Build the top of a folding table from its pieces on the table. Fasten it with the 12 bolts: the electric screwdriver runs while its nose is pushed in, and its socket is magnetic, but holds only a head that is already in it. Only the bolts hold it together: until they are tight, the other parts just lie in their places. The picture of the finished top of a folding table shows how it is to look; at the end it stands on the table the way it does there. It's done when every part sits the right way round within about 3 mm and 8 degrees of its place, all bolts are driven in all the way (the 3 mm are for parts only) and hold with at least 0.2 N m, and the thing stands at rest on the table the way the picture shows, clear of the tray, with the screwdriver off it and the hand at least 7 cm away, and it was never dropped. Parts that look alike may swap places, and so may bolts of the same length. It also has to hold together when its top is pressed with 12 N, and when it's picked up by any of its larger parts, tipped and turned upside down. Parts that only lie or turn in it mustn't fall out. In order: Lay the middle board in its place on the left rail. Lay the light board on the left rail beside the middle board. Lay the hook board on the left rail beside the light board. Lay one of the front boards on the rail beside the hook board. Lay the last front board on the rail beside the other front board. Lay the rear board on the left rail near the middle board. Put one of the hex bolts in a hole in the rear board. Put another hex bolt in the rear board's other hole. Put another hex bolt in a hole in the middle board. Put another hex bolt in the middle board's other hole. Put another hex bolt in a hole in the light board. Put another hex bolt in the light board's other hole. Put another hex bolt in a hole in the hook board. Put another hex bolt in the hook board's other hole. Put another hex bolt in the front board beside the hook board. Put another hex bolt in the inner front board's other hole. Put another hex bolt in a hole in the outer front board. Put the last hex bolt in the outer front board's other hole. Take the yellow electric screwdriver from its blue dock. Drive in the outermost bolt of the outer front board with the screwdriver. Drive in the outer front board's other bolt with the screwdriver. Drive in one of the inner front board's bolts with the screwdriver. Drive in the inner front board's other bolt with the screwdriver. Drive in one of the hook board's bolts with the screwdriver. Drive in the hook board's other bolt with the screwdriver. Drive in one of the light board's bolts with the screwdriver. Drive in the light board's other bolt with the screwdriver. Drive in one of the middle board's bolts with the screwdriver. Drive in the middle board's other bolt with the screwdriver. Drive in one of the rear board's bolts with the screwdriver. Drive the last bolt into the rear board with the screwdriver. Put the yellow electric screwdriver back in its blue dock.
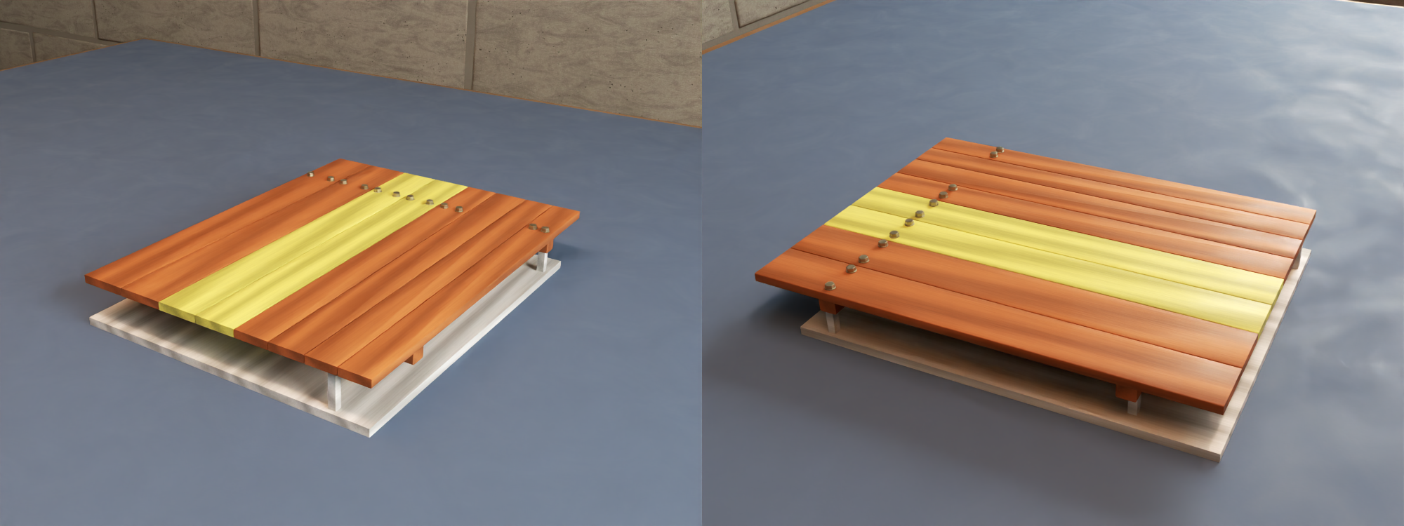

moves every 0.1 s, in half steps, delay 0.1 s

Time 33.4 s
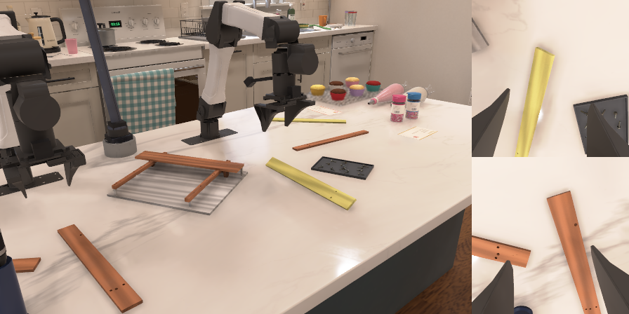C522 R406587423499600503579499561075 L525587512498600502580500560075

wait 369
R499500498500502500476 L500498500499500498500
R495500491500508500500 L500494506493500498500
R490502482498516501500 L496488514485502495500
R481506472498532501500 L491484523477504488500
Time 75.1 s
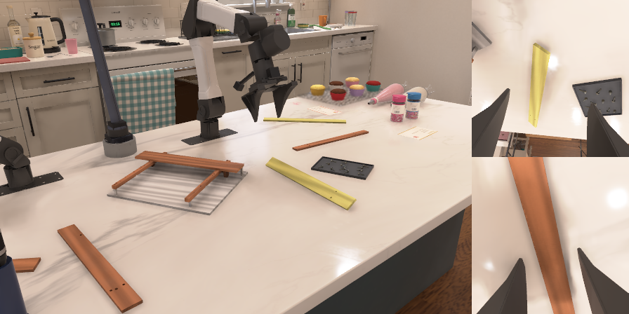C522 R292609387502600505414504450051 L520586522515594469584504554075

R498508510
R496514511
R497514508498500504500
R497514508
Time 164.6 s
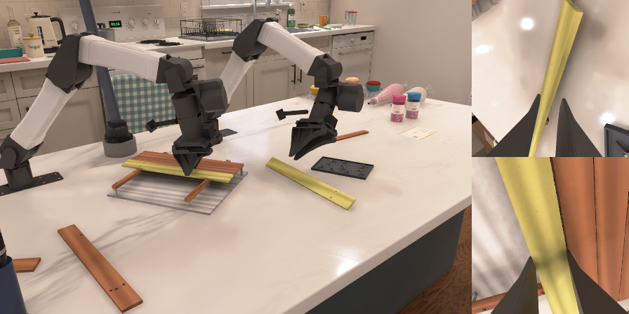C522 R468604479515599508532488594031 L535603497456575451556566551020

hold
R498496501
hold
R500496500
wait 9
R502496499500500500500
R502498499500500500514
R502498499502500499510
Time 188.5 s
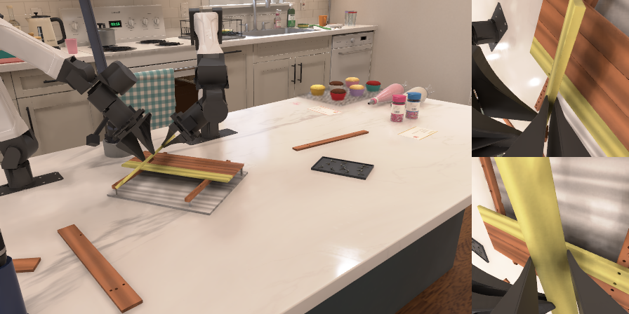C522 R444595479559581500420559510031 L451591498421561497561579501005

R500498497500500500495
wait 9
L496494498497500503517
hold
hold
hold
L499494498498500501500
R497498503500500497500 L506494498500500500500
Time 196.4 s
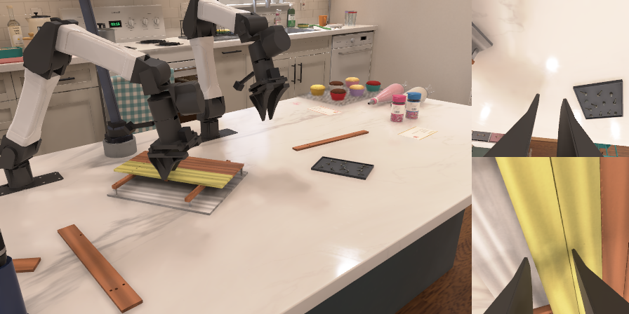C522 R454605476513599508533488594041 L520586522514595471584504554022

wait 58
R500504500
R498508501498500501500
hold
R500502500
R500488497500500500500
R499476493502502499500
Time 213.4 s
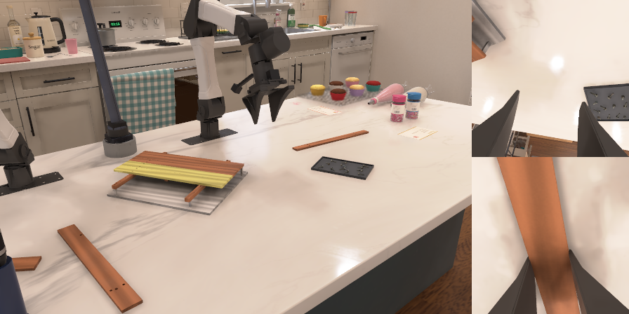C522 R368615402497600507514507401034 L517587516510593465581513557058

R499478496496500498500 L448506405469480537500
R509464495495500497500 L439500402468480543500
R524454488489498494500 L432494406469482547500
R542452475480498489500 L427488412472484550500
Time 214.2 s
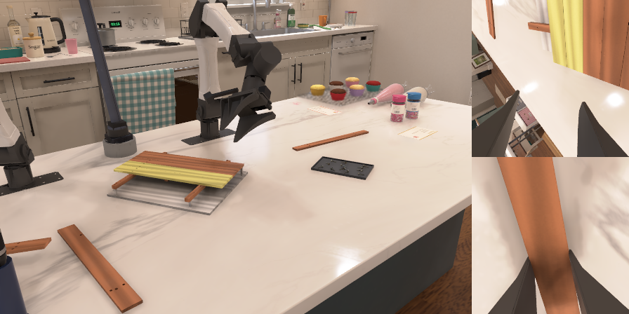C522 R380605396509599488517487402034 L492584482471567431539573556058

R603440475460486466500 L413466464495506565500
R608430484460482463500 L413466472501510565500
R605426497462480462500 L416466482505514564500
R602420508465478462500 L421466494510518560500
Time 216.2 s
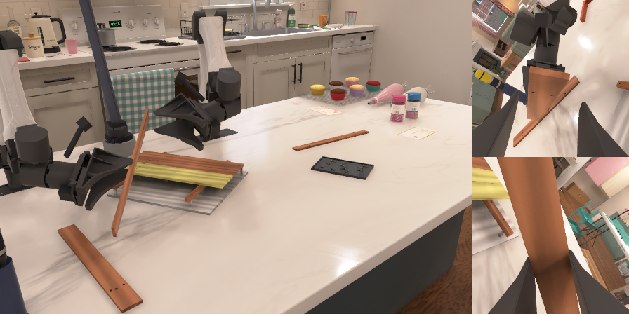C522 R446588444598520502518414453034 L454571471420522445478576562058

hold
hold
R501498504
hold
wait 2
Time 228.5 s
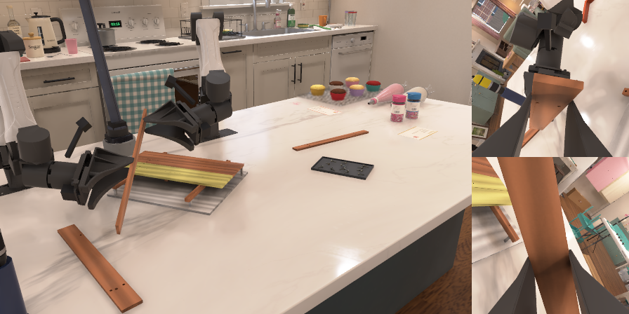C522 R446588444598519503518414453050 L448573468420522444479577560035

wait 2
L507498499
L517502498
L519500494498496494500
L519500486498488486500
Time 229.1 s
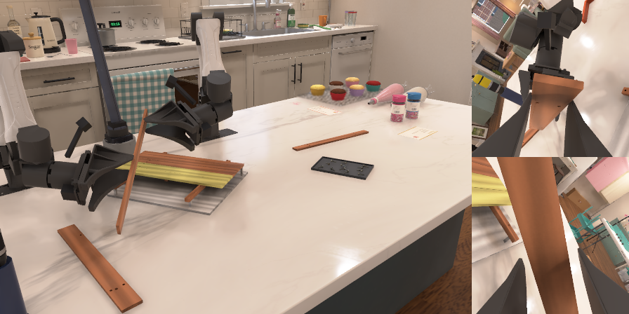C522 R446588444598519503518414453051 L450573468421523443479577560035

R501498504 L505504478498480473500
R498496504 L489508475499476462500
R493494501499500498500 L483510477499472450500
R487490500 L483512486502470441500
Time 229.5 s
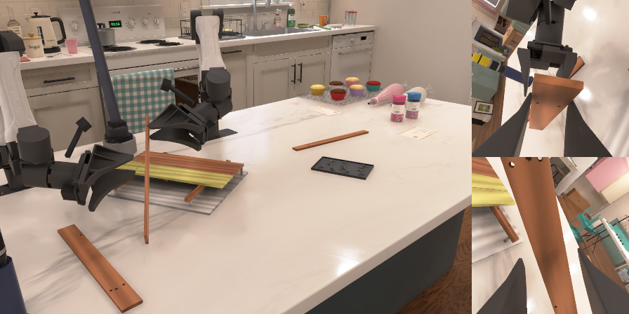C522 R446588444598519503518414453051 L451577464432536435484579560035

R476492500498500501500 L493512498503470436500
R472498498500500506500 L505508509503472436500
R482516500500498518500 L518506521504474434500
R498536507503496531506 L523500530505478432500
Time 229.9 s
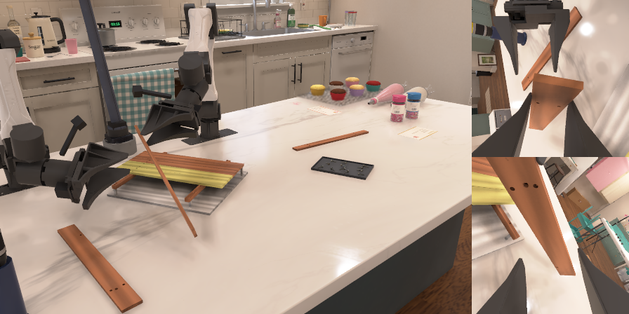C522 R442587444598520502519413454051 L449581464467560427505579562035

R508552519504490547500 L524496540508484435500
R507558533501484557500 L517496551509492440500
R496552554500476561500 L503510568514502446500
R480540565500470561500 L490522580521510451500
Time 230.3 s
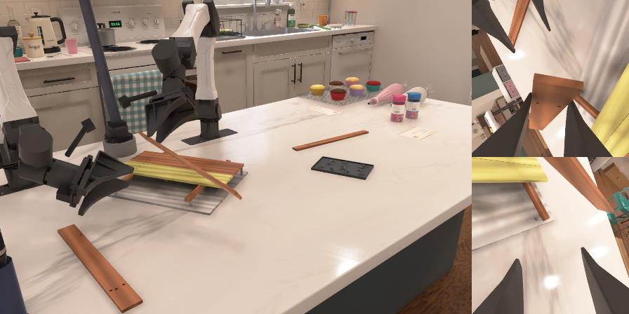C522 R443598449585552511551427455057 L454584474508572431534563570035

R475524566496466559500 L482532589526520454500
R485506563489460554500 L480540599530526455500
R511486556480458544500 L482536605532530454500
R535472549470456536500 L490530608532532451500
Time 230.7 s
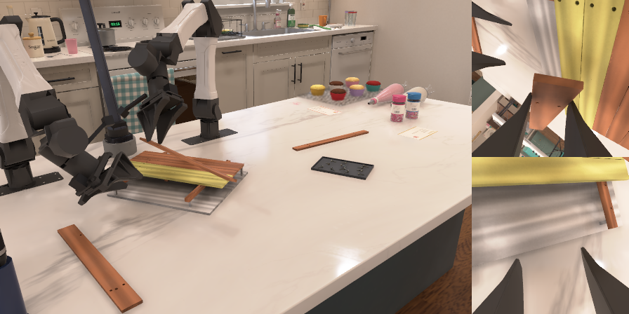C522 R439602462554581525584452475057 L450592493522579443561534571035

R556458550461452531500 L500520608529536448500
R566448552456452525500 L512512600528536447500
R561444561454452521500 L518502588524534451500
R552444569456454517500 L520496572520530456500
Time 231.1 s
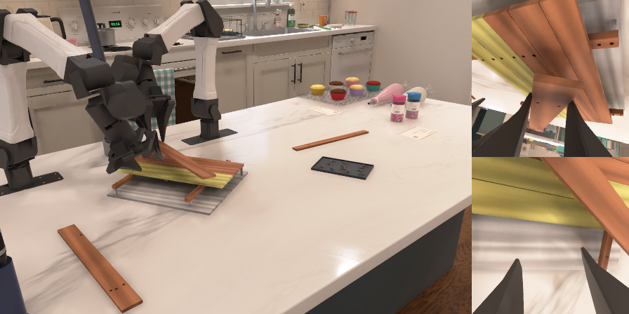C522 R449594470533593517593466509057 L450595511535580451581501559035

R538460565462462514500 L517496551514522467500
R527478553469470510500 L515498532510514478500
R519502534481480506500 L509502516505506488500
R516518518490490503500
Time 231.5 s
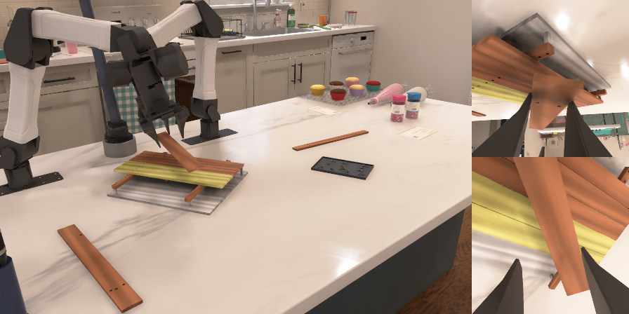C522 R458585482522598497588482543057 L453594522544576452587476543035

R511522506496496501500
R510518499
L504502502
hold
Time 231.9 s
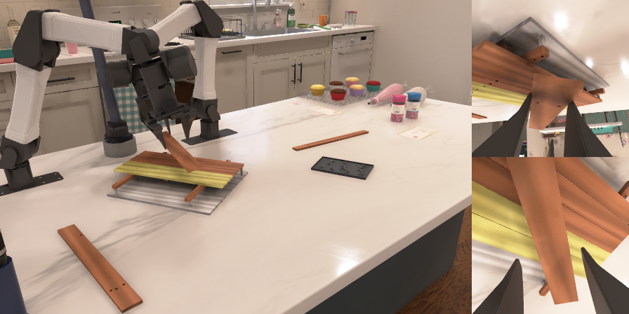C522 R460588484522598495587483546057 L453594522544575452587476542035

hold
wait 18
R502510499
R504514499
R506522500
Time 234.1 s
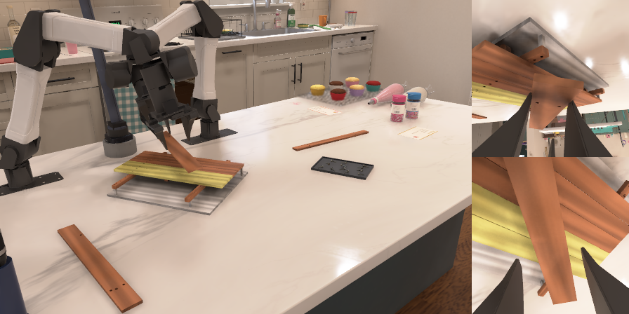C522 R460589484522597495587483546057 L453594522544575452587475542035

R506528498
R506530498498498501500
R506528500
R504522499
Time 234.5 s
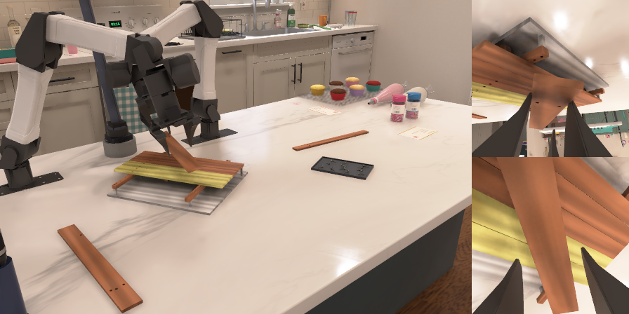C522 R461593484522597495587483546057 L453594522544575452587475542035

R503516500500500503500
hold
hold
hold
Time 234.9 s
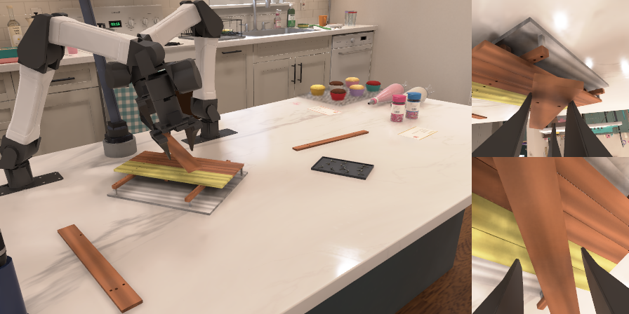C522 R461595484521598495587483546057 L453594522544575452587475542035

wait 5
R500502500
R500500500
R500500500500500500473
R500500500
hold
hold
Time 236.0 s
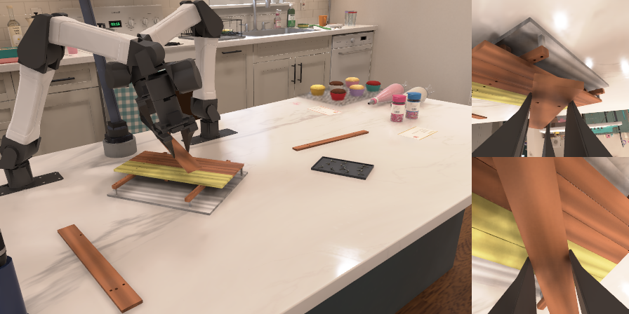C522 R462595484521598495587483546034 L453594522544575452587475542035

hold
R500500500500500500495
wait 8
L503502500500500497517
hold
hold
hold
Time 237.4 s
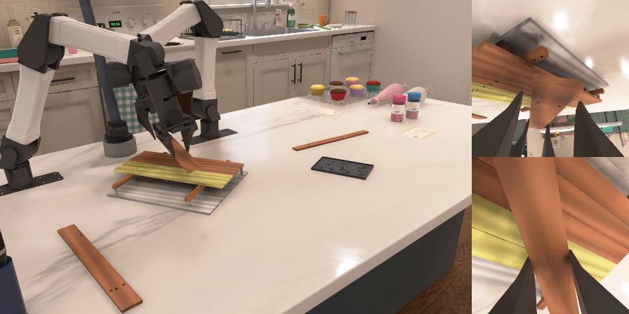C522 R461595484521598495587483546034 L453594522544575452587475542052

L503500500
R503510500 L502494499
R504518499 L500486497500498497500
R506518492500494500500 L499478493502498499500
R508508488500482500500 L505472490506496500500
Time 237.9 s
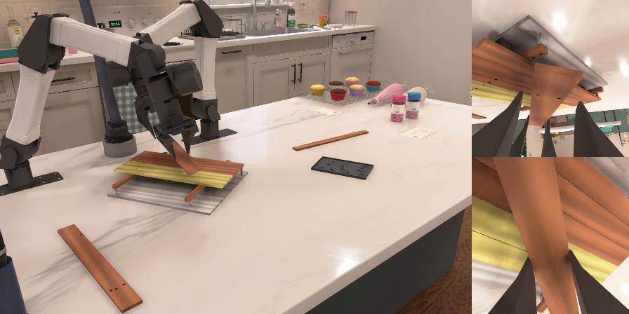C522 R462597483521598495587483546034 L453593522545576453587474543052

R506494474500468500500 L522472489511494504500
R503480461500456500500 L542476485518490508500
R497476447500444500500 L567488479525488513500
R494486441501436502500 L585496477524486519500
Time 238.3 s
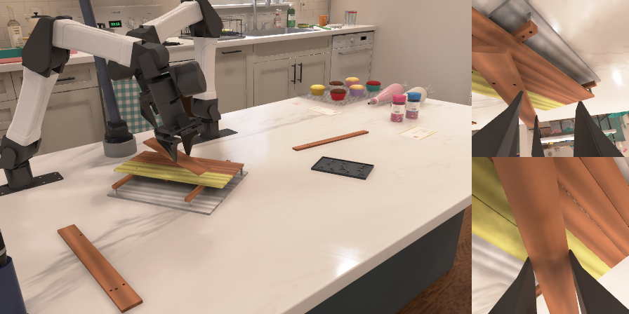C522 R462595476521598501570485570034 L461589519545583466585473545052

R493508440504436505500 L600498478521488524500
R497528444505442506500 L605494481513490528500
R499538456505456503500 L607490487505492527500
R502538469503472500500 L607486492498494525500
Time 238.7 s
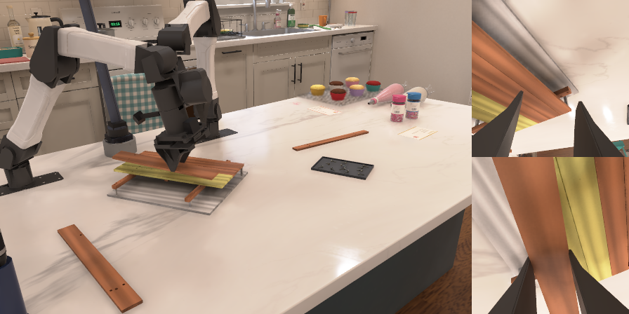C522 R462597466516598509541485590034 L478591516534592483584478549052

R501528483503486500500 L608482502491496523500
R499522493503494500500 L608478510486498520500
L608478518482498516500
L605484523483498514500
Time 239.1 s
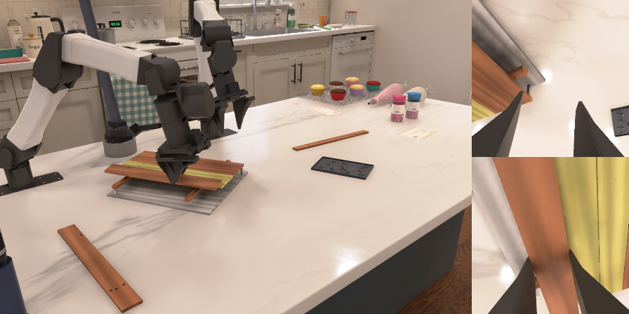C522 R461602463515598512532484593034 L499590516520596483585492553052

R500504500 L594480527481500508500
L579480524483502504500
L557480517484502500500
L536486511489500499500
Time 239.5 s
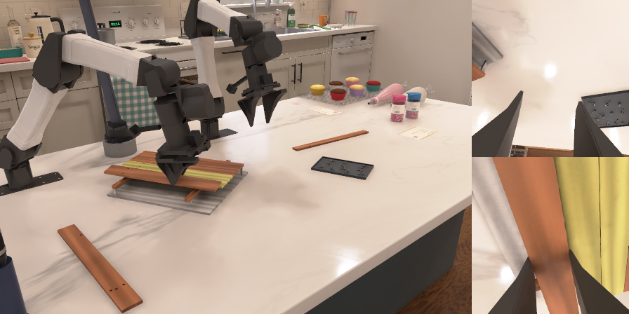C522 R461602463515598512532484593034 L516588521513596474584503554052

L518488503
hold
L503492497
hold
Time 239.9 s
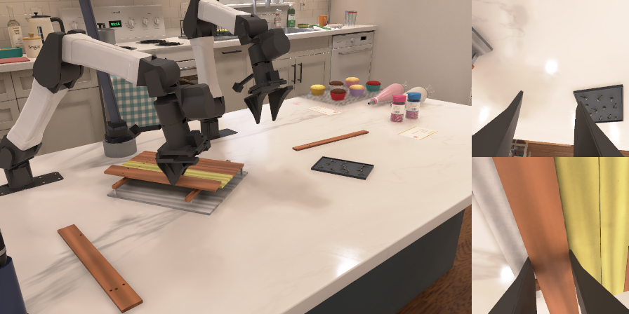C522 R461602463515598512532484593034 L519587522513595472584504554052

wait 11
R500502500500500500500
R503498503499498498500
R503498500
R501502502499498498500
R501504502
R500506503497498500500
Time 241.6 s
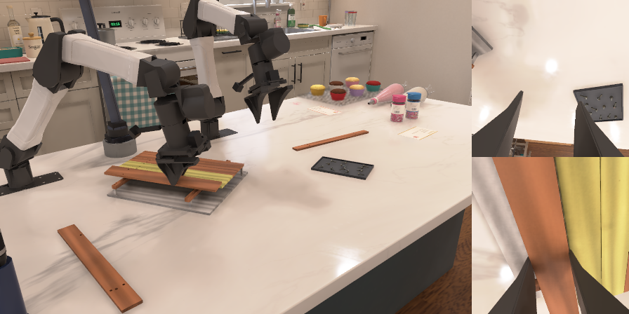C522 R462603464515598512531484594034 L519587522514595472584504554052

R501504504
R501502502
R500500500
hold
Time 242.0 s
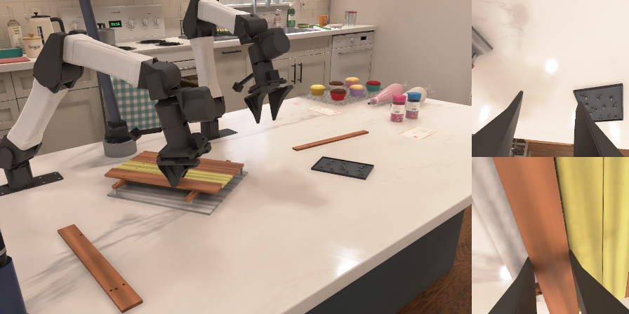C522 R462604464515598511531485594034 L519587522514595472584504554052

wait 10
R499496498500502500500
R496494498
R497494500500502500500
R497494500
R499494498502502499500
hold
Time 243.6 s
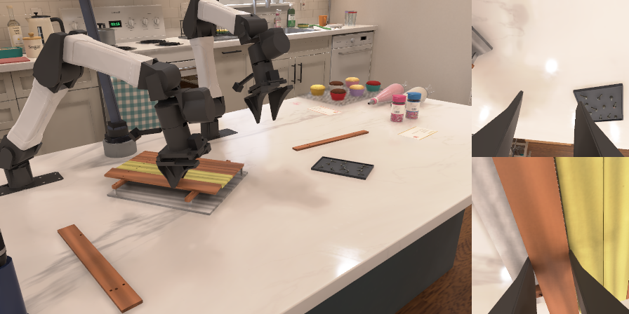C522 R461605464514598511532485594034 L519587522514595472584504554052

hold
R500494500
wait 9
R500496500
R501496502500500500500
R501498502500500500514
R502498499500500500510
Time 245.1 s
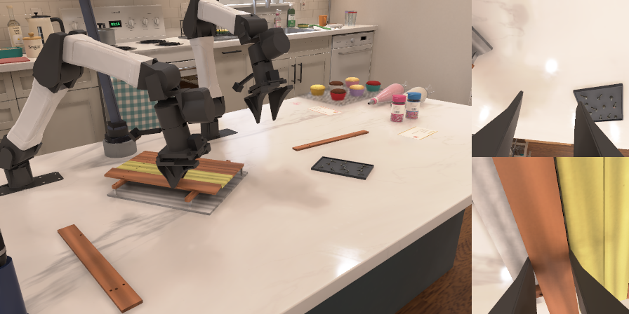C522 R461605464514598511531485594034 L519587522514595472584504554052

hold
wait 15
R500500503
R501500507
R499504508501500502500 L502496496
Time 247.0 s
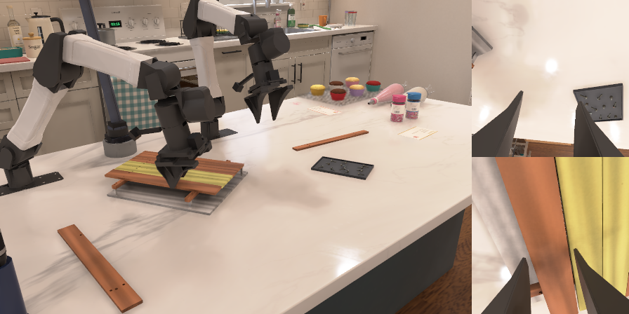C522 R462604464515598511531484594044 L519587522514595472584504554052

R499506508
R501504507
R502502509
R503500510
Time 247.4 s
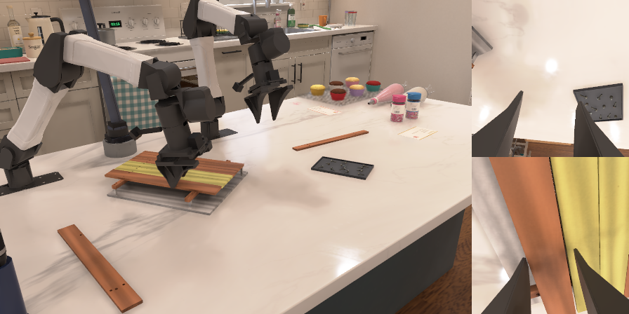C522 R462604465514598512531484594044 L519587522514595472584504554052

hold
hold
R504500505
R503496500502500499500
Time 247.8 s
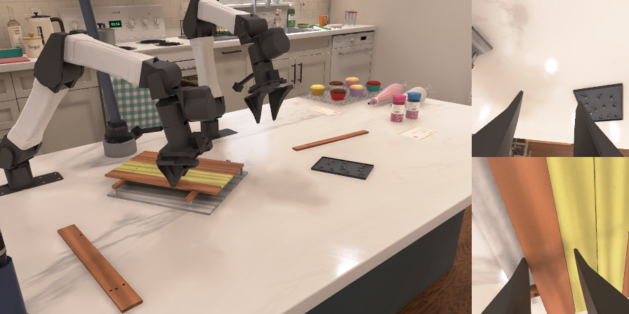C522 R462604465514598511532485594044 L519587522514595472584504554052

R503492497500500497500
R502492499
R500490497
hold
R502490499500500497500
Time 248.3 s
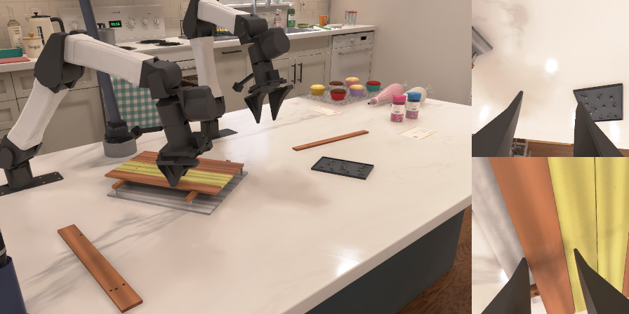C522 R462604465514598511531485594044 L519587522514595472584504554052

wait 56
R502488499
R500486500
R498480494500500500500
R496478483498502501500
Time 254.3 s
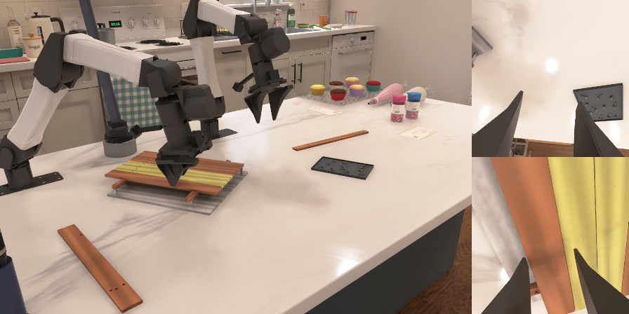C522 R461603465514598511531485594044 L519587522514595472584504554052

R495480467497506500500
R490488448494512500515
R483496425493516498500
R479500408490518495500
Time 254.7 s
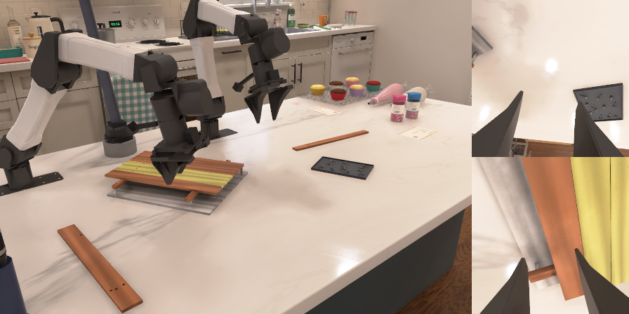C522 R460600455515599507538487592059 L519587522514595472584504554052

R472504397489520494500
R464506399489522496500
R456508400487522498500
R455512402489520499500
